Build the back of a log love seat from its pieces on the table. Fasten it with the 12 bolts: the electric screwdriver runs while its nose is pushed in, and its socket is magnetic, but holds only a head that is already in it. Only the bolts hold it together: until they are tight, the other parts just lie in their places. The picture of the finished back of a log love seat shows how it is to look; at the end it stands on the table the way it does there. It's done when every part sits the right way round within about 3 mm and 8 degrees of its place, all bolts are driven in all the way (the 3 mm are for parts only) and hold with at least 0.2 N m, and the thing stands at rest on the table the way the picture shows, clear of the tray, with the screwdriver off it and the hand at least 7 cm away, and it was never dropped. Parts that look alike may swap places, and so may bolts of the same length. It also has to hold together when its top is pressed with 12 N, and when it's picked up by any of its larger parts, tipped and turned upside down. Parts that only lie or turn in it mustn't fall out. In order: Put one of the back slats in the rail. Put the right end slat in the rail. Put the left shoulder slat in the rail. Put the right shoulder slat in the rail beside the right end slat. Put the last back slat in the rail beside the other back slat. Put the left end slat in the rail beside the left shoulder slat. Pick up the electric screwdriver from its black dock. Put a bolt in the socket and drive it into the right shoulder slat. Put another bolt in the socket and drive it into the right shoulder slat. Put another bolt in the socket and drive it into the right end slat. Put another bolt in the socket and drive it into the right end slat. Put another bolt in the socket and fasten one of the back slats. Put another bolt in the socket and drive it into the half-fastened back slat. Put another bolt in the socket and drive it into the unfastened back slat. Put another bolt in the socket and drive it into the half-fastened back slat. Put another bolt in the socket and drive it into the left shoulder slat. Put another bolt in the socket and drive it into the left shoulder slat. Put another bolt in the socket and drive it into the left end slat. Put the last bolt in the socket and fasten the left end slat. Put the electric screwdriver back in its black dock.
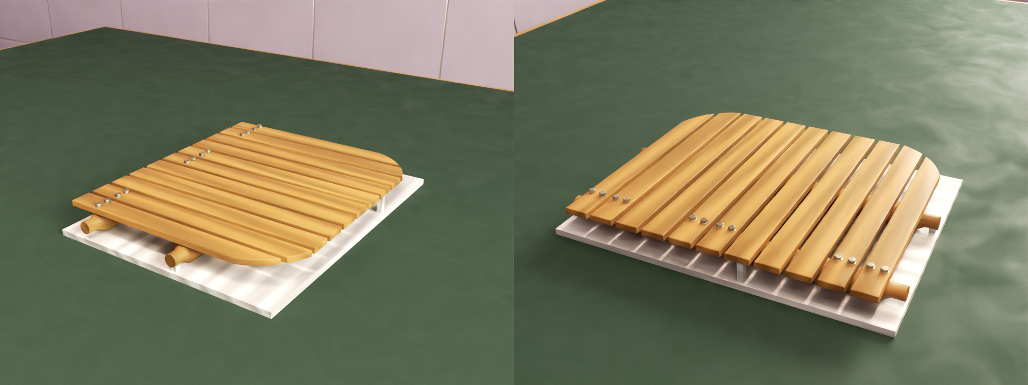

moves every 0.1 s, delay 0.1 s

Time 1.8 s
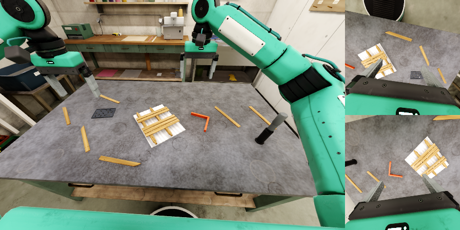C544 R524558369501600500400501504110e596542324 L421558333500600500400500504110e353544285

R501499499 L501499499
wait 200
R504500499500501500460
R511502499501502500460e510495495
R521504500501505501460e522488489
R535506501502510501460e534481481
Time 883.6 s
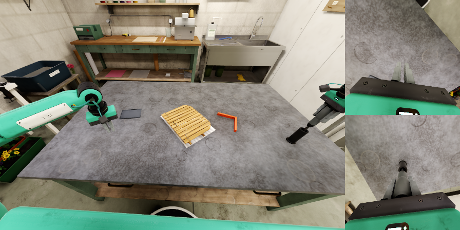C544 R679605352501600500511500599034e658547260 L422616341500600500412500453010e350572283

R499511499
R499508499
R499506499
R499505499
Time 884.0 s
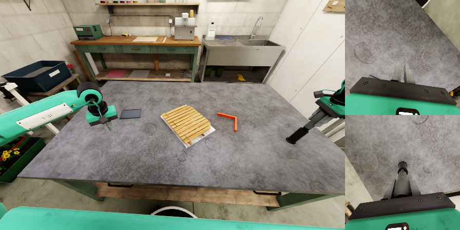C544 R679610352500600500511500599034e658548260 L422616341500600500412500453010e350572283

R500504499
R500504500
R499502500
R499500499
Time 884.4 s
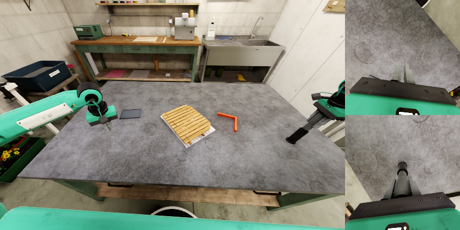C544 R680613352501600500511500599034e658549261 L422616341500600500412500453010e350572283

R498499499
hold
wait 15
R498500499500500501536
hold
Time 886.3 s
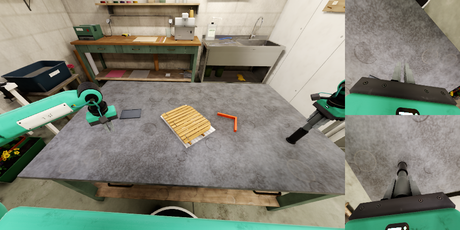C544 R680614352501600500511500599034e658549261 L422616341500600500412500453010e350572283

R499499499
hold
R500496499
R499490498
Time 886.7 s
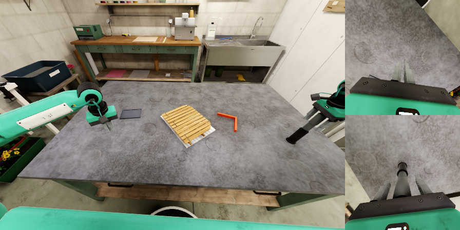C544 R679614352500600500511500599070e658549261 L423616341500600500412500453010e350572283

R499479498
R500465498
R500456499
R500457499e497486504
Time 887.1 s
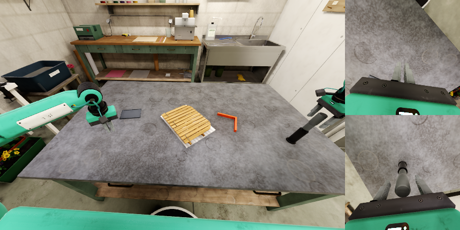C544 R680606352500600500511500599070e658548260 L422616341500600500412500453010e350572283

R500464499
R499473499
R498484499
R499492500
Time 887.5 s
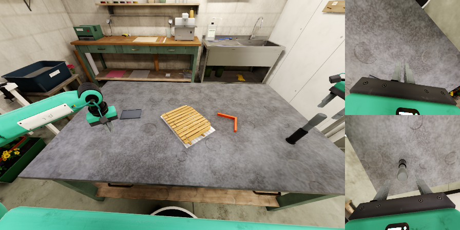C544 R680591352500600500511500599070e658544261 L423617341500600500412500453010e350572283

hold
hold
hold
hold
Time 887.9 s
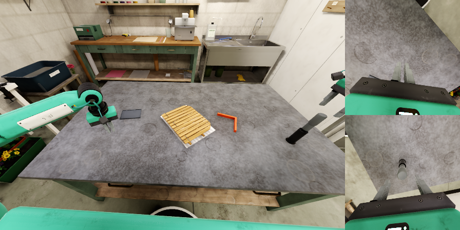C544 R680590352500600500511500599070e657543261 L423617341500600500412500453010e350572283

hold
hold
hold
hold
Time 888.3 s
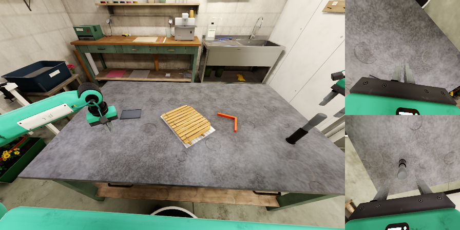C544 R680590352500600500511500599070e657543261 L423617341500600500412500453010e350572283

hold
hold
hold
hold
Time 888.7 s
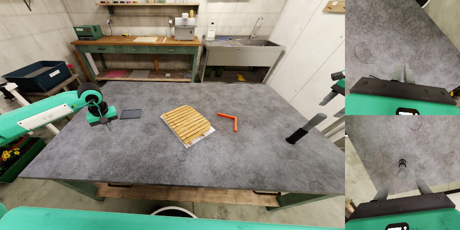C544 R680590352500600500511500599070e657543261 L423617341500600500412500453010e350572283

done
